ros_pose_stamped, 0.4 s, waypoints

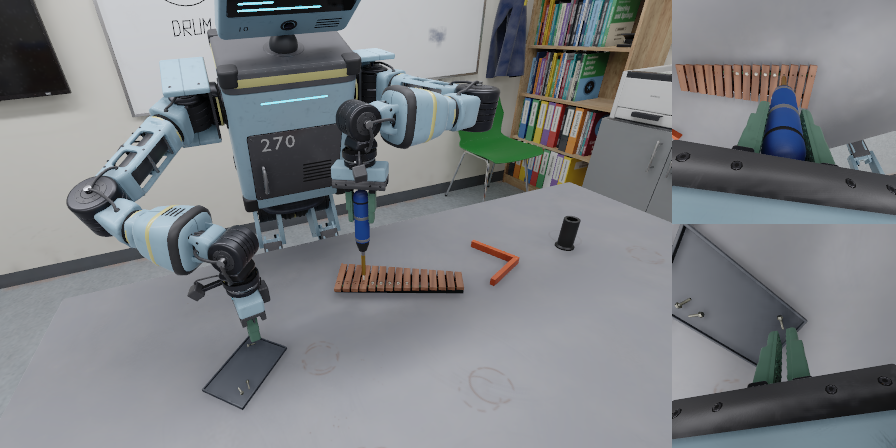R 482 -214 35, 0 -1 -100, -99 -15 0, 7. L 416 63 216, 0 0 -100, -57 -82 0, 34. Base. Camera 1058 -186 585, -84 25 -49, 32 95 -7
right_pose: {position: {x: 0.4816, y: -0.2138, z: 0.0349}, orientation: {x: 0.757, y: -0.653, z: 0.001, w: 0.004}}
right_gripper: {position: 0.0074}
left_pose: {position: {x: 0.4160, y: 0.0629, z: 0.2161}, orientation: {x: -0.955, y: 0.298, z: 0.003, w: 0.000}}
left_gripper: {position: 0.0336}
base: {forward: 0.0000, left: 0.0000, turn_left: 0.000}

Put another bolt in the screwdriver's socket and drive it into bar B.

right_pose: {position: {x: 0.4820, y: -0.2152, z: 0.0349}, orientation: {x: 0.757, y: -0.653, z: -0.012, w: -0.009}}
right_gripper: {position: 0.0087}
left_pose: {position: {x: 0.4160, y: 0.0629, z: 0.2140}, orientation: {x: -0.955, y: 0.298, z: 0.002, w: 0.000}}
left_gripper: {position: 0.0198}
base: {forward: -0.0001, left: 0.0000, turn_left: 0.000}
